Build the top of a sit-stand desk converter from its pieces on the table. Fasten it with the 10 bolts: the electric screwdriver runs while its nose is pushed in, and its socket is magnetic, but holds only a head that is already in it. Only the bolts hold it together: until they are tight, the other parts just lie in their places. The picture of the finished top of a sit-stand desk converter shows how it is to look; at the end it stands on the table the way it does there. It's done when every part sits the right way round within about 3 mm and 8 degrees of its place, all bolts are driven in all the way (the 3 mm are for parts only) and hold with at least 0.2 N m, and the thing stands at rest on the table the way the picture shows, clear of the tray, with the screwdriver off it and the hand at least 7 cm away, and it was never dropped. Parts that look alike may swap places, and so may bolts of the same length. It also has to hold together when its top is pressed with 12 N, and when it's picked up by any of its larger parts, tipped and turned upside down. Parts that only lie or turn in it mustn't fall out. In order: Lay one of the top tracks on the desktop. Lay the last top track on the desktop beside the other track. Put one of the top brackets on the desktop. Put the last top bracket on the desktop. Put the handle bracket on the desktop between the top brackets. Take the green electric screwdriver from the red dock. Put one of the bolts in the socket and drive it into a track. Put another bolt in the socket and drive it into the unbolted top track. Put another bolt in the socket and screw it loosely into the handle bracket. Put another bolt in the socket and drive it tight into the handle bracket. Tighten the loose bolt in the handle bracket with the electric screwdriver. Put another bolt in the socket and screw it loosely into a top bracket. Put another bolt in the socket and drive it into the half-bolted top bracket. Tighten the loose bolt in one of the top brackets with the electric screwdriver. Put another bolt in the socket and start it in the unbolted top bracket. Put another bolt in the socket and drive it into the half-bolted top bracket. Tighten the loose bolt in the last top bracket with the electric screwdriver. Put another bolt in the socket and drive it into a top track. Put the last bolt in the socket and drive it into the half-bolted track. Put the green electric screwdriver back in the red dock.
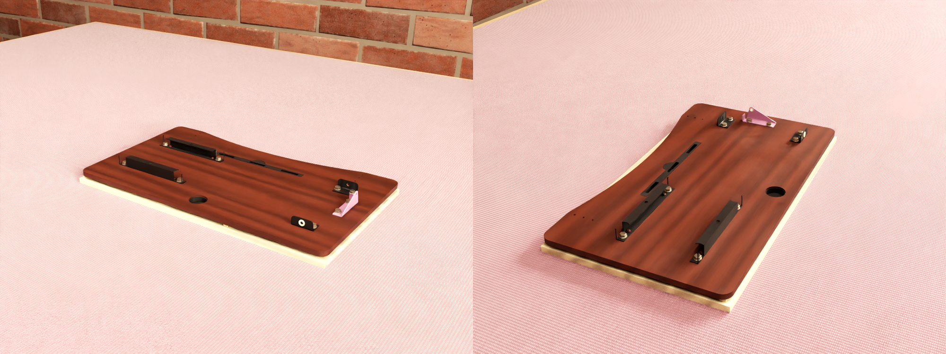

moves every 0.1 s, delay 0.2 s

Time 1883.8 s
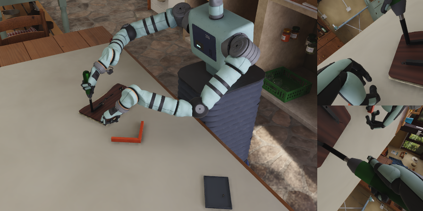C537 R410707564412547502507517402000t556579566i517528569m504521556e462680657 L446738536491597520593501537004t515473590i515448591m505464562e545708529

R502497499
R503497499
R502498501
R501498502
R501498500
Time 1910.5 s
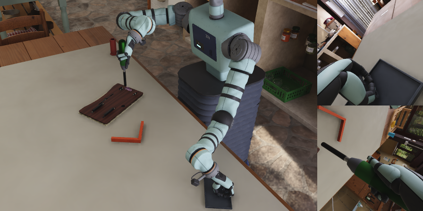C537 R453668563411546494515517403000t557579566i517528569m504521556e459661651 L562748442506600497403507525000t515467590i516456592m505464559e570716516

Lt500499500
hold
hold
hold
hold
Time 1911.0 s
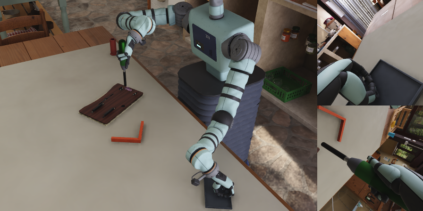C537 R453668563411546494515517403000t557579566i517528569m504521556e459661651 L563748442506600497403507525000t515468590i516456592m506464559e570716516

hold
Lt499499499
hold
hold
hold
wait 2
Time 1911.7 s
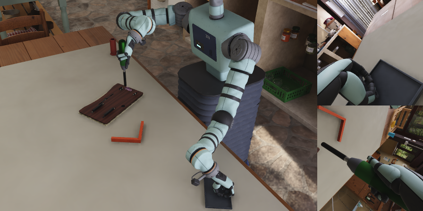C537 R453668563411546494515517403000t557579566i517528569m504521556e459661651 L563748442506600497403507525000t514467590i516456592m506464559e570716516

L500497501
L500496501
L501495501500501500500
L501494501500503500500
L501493502500505500500
L501493502500508500500
L500493501501511500500
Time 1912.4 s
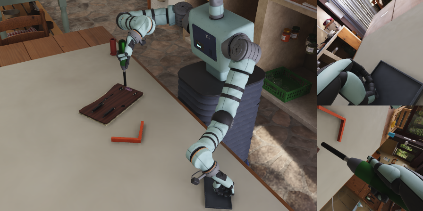C537 R453668563411546494515517403000t557579566i517528569m504521556e459661651 L562747442506600497404507527000t514467590i516456592m506464559e570717517

L500494501501513501500
L501496501501515501500
L501497501501517500500
L501497500501518500500e523505498
L501498500501518501500
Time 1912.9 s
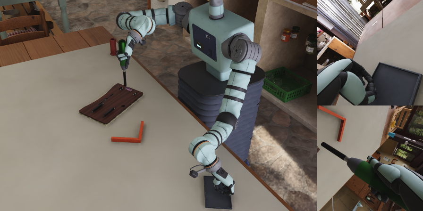C537 R453668563411546494515517403000t557579566i517528569m504521556e459661651 L562744442505600497412506547000t514467590i516456592m506464559e576720518

L501498501502518501500
L500497502502518501500
L500498501501517501500
L501498501501517501500e525499496
L500498502501518501500t501500500
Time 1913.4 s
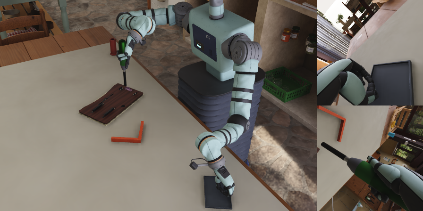C537 R453668563411546494515517403000t557579566i517528569m504521556e459661651 L562744442504600498434504575000t514467590i516456592m506464559e589723518

L500497501501518501500
L501497501501518501500
L501498501501518501500
L501498501500517501500t500499500
L501497501500517501500e524491495
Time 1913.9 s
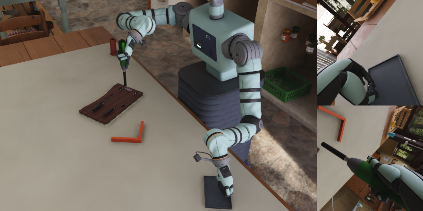C537 R453668563411546494515517403000t557579566i517528569m504521556e459661651 L562744442503600499463502593000t515468590i516457591m506464559e603722517

L500497501501518501500
L501498501501518501500
L501498501501518501500
L501497501501518501500
L501497500500517501500
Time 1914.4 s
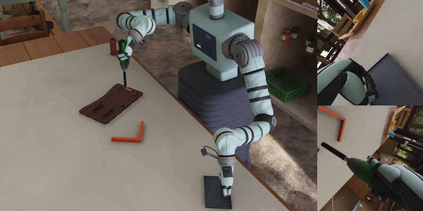C537 R453668563411546494515517403000t557579566i517528569m504521556e459661651 L562744442502600499496501600000t515467590i516457591m506464559e615717515

L501498500500517502500
L501499501501516501500
L501500502501514501500
L500502501500511501500
L501503501500509501500
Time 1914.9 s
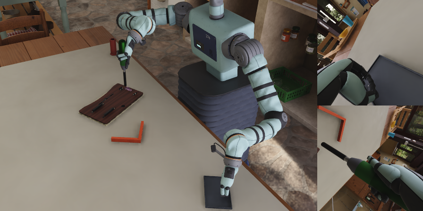C537 R453668563411546494515517403000t557579566i517528569m504521556e459661651 L562744442500600500529500596000t515467590i516457591m506464559e625712513

L501504501500506501500i500501500
L500504501500503500500
L500504502500502500500
L500502501
L501500501i500501499
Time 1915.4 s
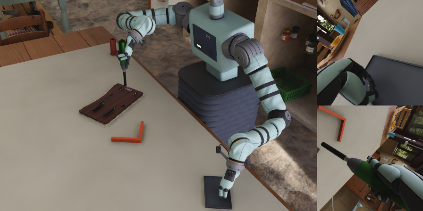C537 R453668563411546494515517403000t557579566i517528569m504521556e459661651 L562747442499600500543500590000t515467590i516457592m506464559e627710513

hold
hold
hold
hold
hold
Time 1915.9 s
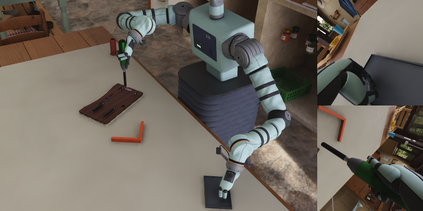C537 R453668563411546494515517403000t557579566i517528569m504521556e459661651 L562748442499600500544500590000t515467590i516457591m506464559e627711513

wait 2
Lt500501500i500499500
hold
Lt500502500i500498500
Lt500506500i499492500m500500501
Lt500505500m500500502
hold
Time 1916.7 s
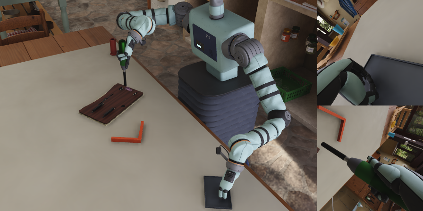C537 R453668563411546494515517403000t557579566i517528569m504521556e459661651 L562748442499600500544500590000t515469590i516455591m506464559e627711513

Lm500500502
Lm500500502
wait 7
L501495501
L502491501
L503486500
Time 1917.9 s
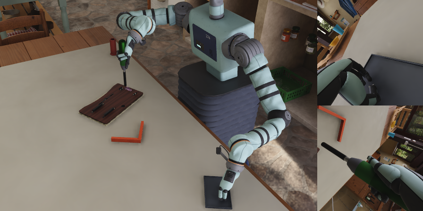C537 R453668563411546494515517403000t557579566i517528569m504521556e459661651 L562748442499600500544500590004t515473590i515448591m506464562e627711513

L503484500
L503483500
L503485500
L502489500
L501493501
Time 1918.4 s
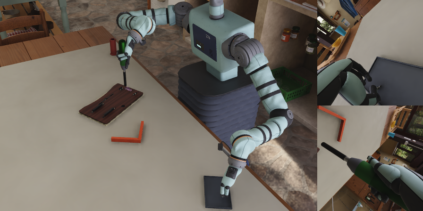C537 R453668563411546494515517403000t557579566i517528569m504521556e459661651 L563742442499600500544500590004t515473590i515448591m506464562e629708512

L501495501
hold
L500498501
hold
hold
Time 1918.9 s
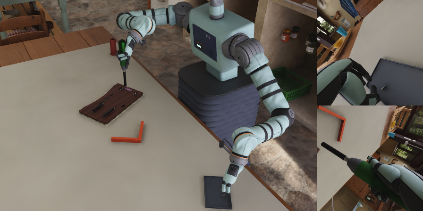C537 R453668563411546494515517403000t557579566i517528569m504521556e459661651 L564739441499600500544500590004t515473590i515448591m506464562e630707511

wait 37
L501499502
L500501502
L499504502500501500500
L499507502500502500500
L499510503500502500500
L499511503500502500500
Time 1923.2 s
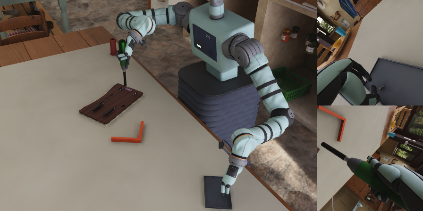C537 R453668563411546494515517403000t557579566i517528569m504521556e459661651 L563741442499600500545500589004t515473590i515448591m506464562e629707511

L499511502499502500500
L499508502
L500504502
L501502501500500500500
hold
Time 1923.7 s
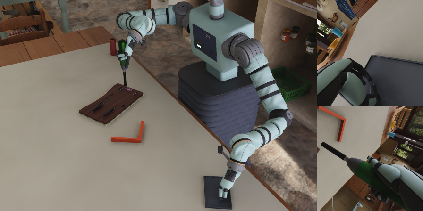C537 R453668563411546494515517403000t557579566i517528569m504521556e459661651 L562747442499600500547501588004t515473590i515448591m506464562e629710513

hold
L500498501
hold
hold
hold
L501499501
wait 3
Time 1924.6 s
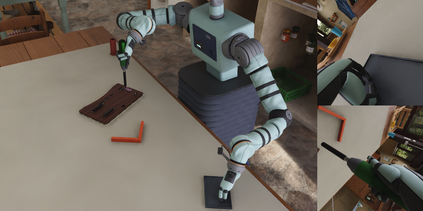C537 R453668563411546494515517403000t557579566i517528569m504521556e459661651 L563748442499600500547500588004t515473590i515448591m506464562e628710513

L501498502
hold
hold
L500498501
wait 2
Lt500499500i500501500
Lt500495500i501504500
hold
Li500504500
Lt500497500i500504500
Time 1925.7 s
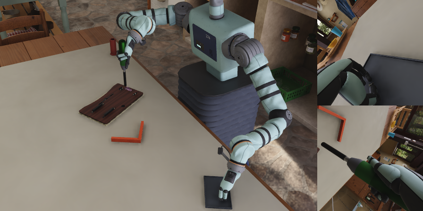C537 R453668563411546494515517403000t557579566i517528569m504521556e459661651 L563748442499600500547500588003t515472590i515450591m506464562e628710513

Li500504500
Lt500497500i501504500
Lt500497500
Lt500501500i500501500
Lt500499499i500501499m500500499
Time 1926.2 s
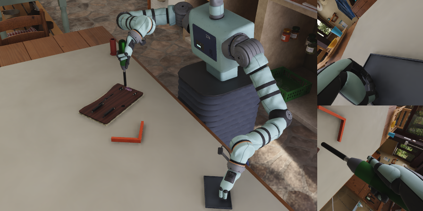C537 R453668563411546494515517403000t557579566i517528569m504521556e459661651 L563748442499600500547500588000t515467591i516456592m506464562e628710513

Lm500500498
Lt500498499i500502499
Lm500500498
Lm500500498
hold
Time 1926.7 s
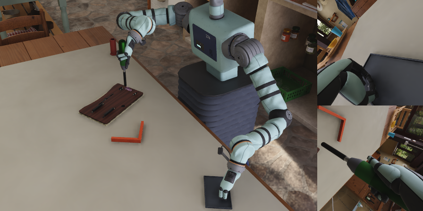C537 R453668563411546494515517403000t557579566i517528569m504521556e459661651 L563748442499600500547500588000t515467590i516456592m506464561e628710513

hold
hold
Le507487492
L501497501
L501495501
L500494501
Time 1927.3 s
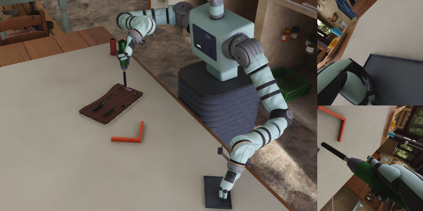C537 R453668563411546494515517403000t557579566i517528569m504521556e459661651 L563748442499600500547500588000t515467590i516456592m506464559e630708512

L500495501
hold
hold
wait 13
Lt500499500
hold
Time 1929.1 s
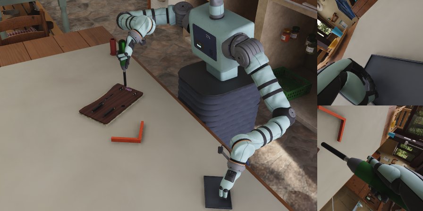C537 R453668563411546494515517403000t557579566i517528569m504521556e459661652 L563747442499600500547500588000t515467590i516456592m506464559e631706511

Lm500500501
hold
hold
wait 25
L500496502
R501498501 L500495502
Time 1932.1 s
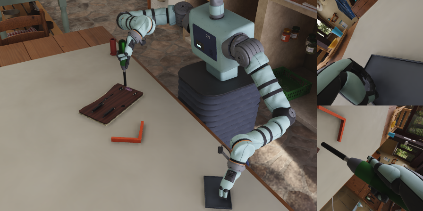C537 R453668563411546494515517403000t557579566i517528569m504521556e459661652 L563747442499600500547500588000t515467591i516456592m506464559e631706511

L499493503499502501500
R502498501 L497489506498503502500
L495486509497504502500
R502497500 L493485512497505503500
L490484515496507504500
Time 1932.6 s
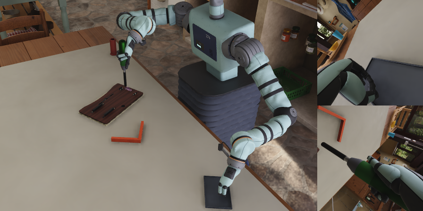C537 R453668562411546494515517403000t557579566i517528569m504521556e459661651 L561744444498600498550503587000t515467591i516456592m506464559e632706512

R502498500 L489485517495508504500
L488487517495508504500
R502498500 L488489517495508505500
L488490518495509505500
R502498499 L488491518495509504500t500498499
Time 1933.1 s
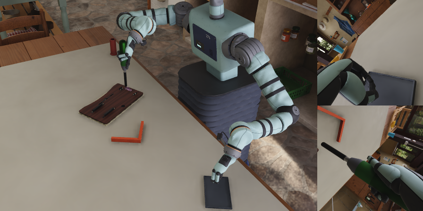C537 R454668562411546494515517403000t557579566i517528569m504521556e459661650 L555737452490599490561514578000t515467591i516456592m506464559e635706514

R502497499 L488491518495508504500
R503497499 L489491517495508504500
R503498498 L489492517495508504500
R503498498 L489493517495508504500
R503498498 L489494516494508504500
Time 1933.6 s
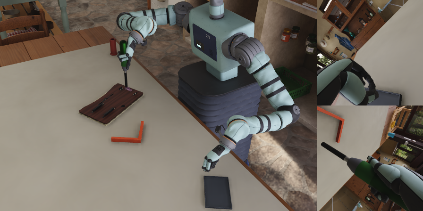C537 R455668560411546494515517403000t557579566i517528569m504521556e459661649 L548733461480596483571526565000t515467591i516456592m506464559e638707518

R503498498 L489494516494507504500
R503497498 L489495517494507503500
R504497497 L489496517494507503500
R504498497500499499500 L489496517494507503500
R504498497 L489497516494507502500
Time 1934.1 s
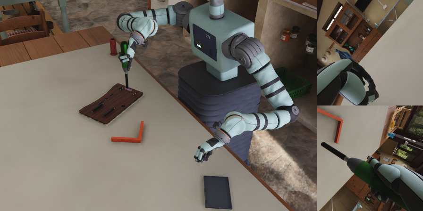C537 R456668558411546494515517403000t557579566i517528569m504521556e460661646 L541730469471592475577538551000t515467591i516456592m506464559e638710522

R503498497 L488497517494507502500
R503498497 L488497517494507503500
R504498497 L489497516494507503500
R504498497 L489497516494506502500
R504498497 L489497517493506502500
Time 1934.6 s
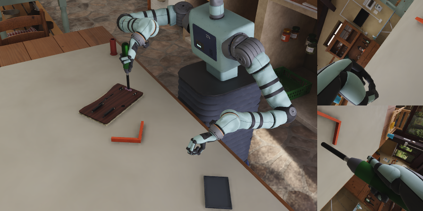C537 R457668555412546494516517403000t557579566i517528569m504521556e460661644 L534729478463588469581547536000t515467591i516456592m506464559e637712525

R504498497 L489496517493507502500
R504498496499500500500 L489496517493507502500
R504498496 L489497516493506502500
R504497497 L489497516493506502500
R504497496 L489497517493506502500
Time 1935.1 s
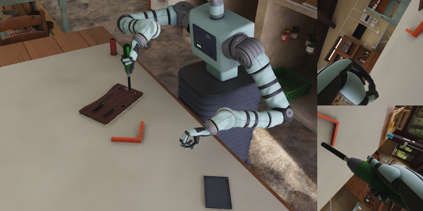C537 R459668553411546494516517403000t557579566i517528569m504521556e461661640 L528728486456582462582553519000t515467591i516456592m506464559e636715527

R504498496 L489497517493506502500
R504499496 L489497517493506502500
R504498497 L489497517493506501500
R505498497 L489497517492506501500
R504498497 L488497517492506501500
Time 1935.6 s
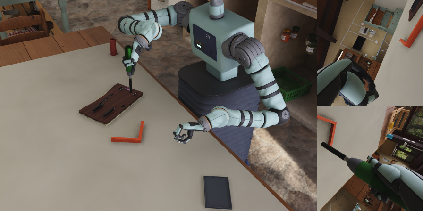C537 R461669550411546494516517403000t557579566i517528569m504521556e462661637 L521727494449574457582557503000t515467591i516456592m506464559e633718529

R504498497 L488497517492506501500
R504499497 L488497517492505501500
R503499497 L488497517492505502500
R503498498 L488497518491506501500
R503498498 L488498518491506501500
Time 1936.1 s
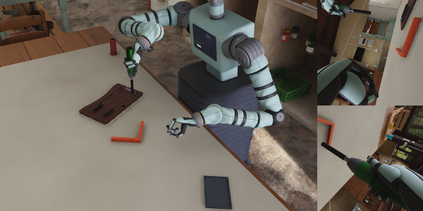C537 R462669547411546494516517403000t557579566i517528569m504521556e463661634 L514727503443566451580558485000t515467591i516456592m506464559e629721531

R503498498 L488497518492505501500
R503498498 L487497518491505501500
R503498498 L487498518491505501500
R503498498 L488498518491505500500
R503498498 L488497519491505500500
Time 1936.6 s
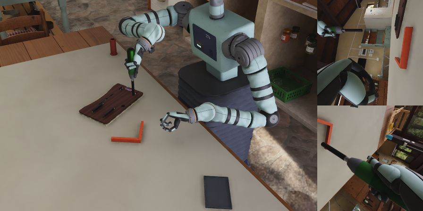C537 R463669545411546494516517403000t557579566i517528569m504521556e464660632 L507726512437556446577555467000t515467591i516456592m506464559e624724532

R502498499 L488497518491504501500
R502498499 L487497518490504501500
R502498499 L487497518490504500500
R503498500 L488497518490504500500
R503498500 L488497518491504500500
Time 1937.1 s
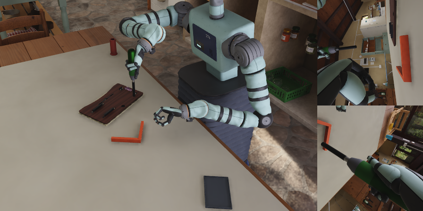C537 R464669543411546494516517403000t557579566i517528569m504521556e465660630 L499725521432546442573548452000t515467591i516456592m506464559e618727534

R502498499 L488497517490504500500
R502498499 L488497517490504500500
R502498500 L487496518490503500500
R502498501 L487496518490503500500
R502498501 L487496518490503500500
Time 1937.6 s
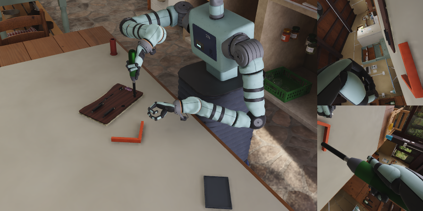C537 R465670542411546494516517403000t557579566i517528569m504521556e465660629 L492724530428534439570538439000t515467591i516456592m506464559e611729534

R501498500 L487496518490502500500
R501498500 L487496518490502500500
L487496519489502500500
R502498501 L487495519489502499500
L486495517489502499500
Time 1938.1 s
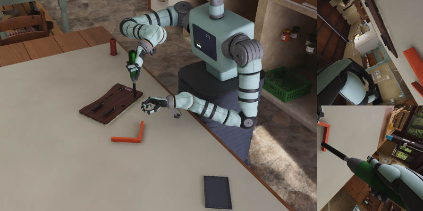C537 R465670542411546494516517403000t557579566i517528569m504521556e465661628 L484722540426522437567524430000t515467591i516456592m506464559e602731537

R502498500 L485494515490502500500
L484494513491502500500
L485493510492502500500
L488493506494501500500
L491494502496500500500
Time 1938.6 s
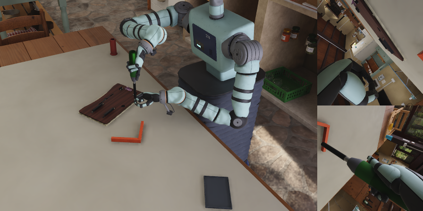C537 R465670541411546494516516403000t557579566i517528569m504521556e466661628 L475720548424510436565509425000t515467591i516456592m506464559e592732538

L494495500
L497496500499501500500
L499497500
hold
hold
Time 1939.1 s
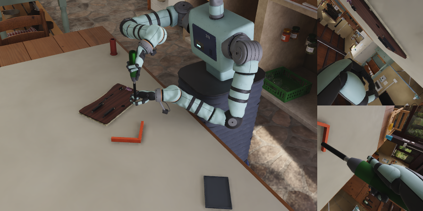C537 R465670541411546494516516403000t557579566i517528569m504521556e466661628 L471718548423507436564505424000t515467591i516456592m506464559e586730537

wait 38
R500498502
R499499504500501499500
R498500506500502499500
R497500507500503500500
R496501508501504500500
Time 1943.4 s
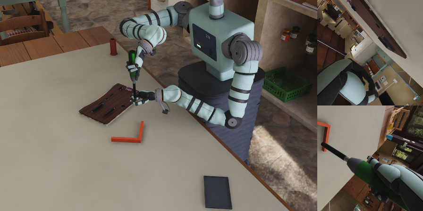C537 R465670542412546494515516402000t557579566i517528569m504521556e465661628 L471718548423507436564505423000t515467591i516456592m506464559e586730536

R495503509501504499500
R495504509500504499500
R496504509500504500500
R498503507
R499502505500502499500
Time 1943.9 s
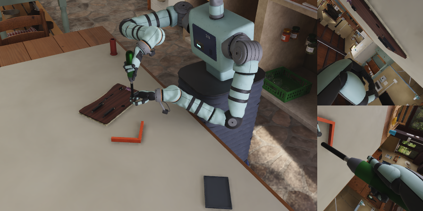C537 R462673547411546501508517402000t557579566i517528569m504521556e464662631 L471718548423507436564505423000t515467591i516456592m506464559e586730536

hold
R501499502
R501499501
R501499501500500500500
hold
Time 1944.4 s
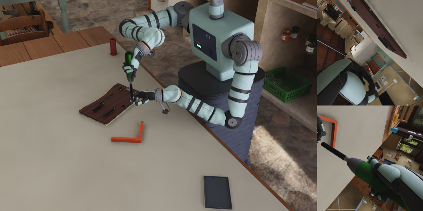C537 R461674548412547503506517402000t557579566i517528569m504521556e464663632 L471718548423507436564505423000t515467591i516456592m506464559e586730536

hold
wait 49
R501499501
R501501500
R501502500
R501503500
